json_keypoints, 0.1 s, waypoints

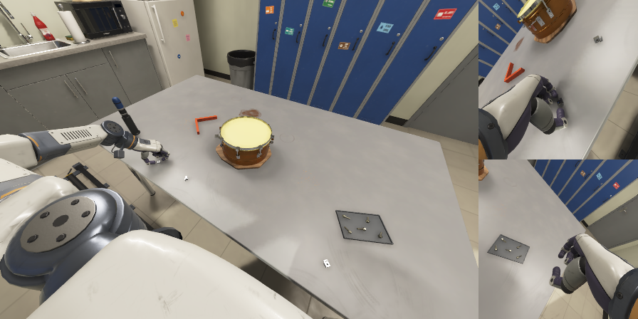R 471 -338 264, 1 -1 -100, 97 26 1, 11, tips 17 29 107, 17 66 108, 7 43 74, -10 40 66, -21 39 60. L 333 621 -1, 0 0 -100, -87 50 1, 14, tips 18 -26 107, 18 -68 108, 6 -43 74, -10 -40 66, -22 -39 60. Base. Head 32 48. Camera 117 42 556, 57 36 -74, 54 -84 0
{"right": {"points": [469.5, -336.6, 383.6, 455.9, -341.9, 263.5, 485.7, -334.0, 263.8], "thumb": [17.3, 28.6, 106.5], "index": [17.4, 65.7, 108.1], "middle": [6.5, 43.0, 73.8], "ring": [-9.7, 40.0, 65.8], "little": [-21.0, 39.0, 59.5]}, "left": {"points": [333.4, 620.1, 119.2, 318.0, 629.1, -0.7, 347.6, 612.1, -0.9], "thumb": [17.6, -26.2, 106.6], "index": [17.5, -67.7, 108.0], "middle": [6.2, -43.1, 73.8], "ring": [-10.1, -40.5, 65.9], "little": [-21.7, -39.3, 59.8]}, "base": [0.0, 0.0, 0.000], "head": [0.566, 0.831]}

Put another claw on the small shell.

{"right": {"points": [469.7, -337.0, 383.7, 455.6, -342.5, 263.6, 486.4, -334.4, 263.8], "thumb": [17.3, 28.2, 106.8], "index": [17.5, 65.3, 108.1], "middle": [6.5, 43.2, 73.6], "ring": [-9.8, 40.2, 65.4], "little": [-20.8, 39.0, 59.5]}, "left": {"points": [332.6, 621.1, 119.4, 321.4, 627.4, -0.6, 344.0, 614.2, -0.6], "thumb": [17.6, -30.6, 106.6], "index": [18.0, -60.8, 108.0], "middle": [6.2, -43.1, 74.0], "ring": [-10.2, -40.6, 65.8], "little": [-21.2, -39.4, 59.9]}, "base": [0.1, -0.6, 0.000], "head": [0.557, 0.831]}
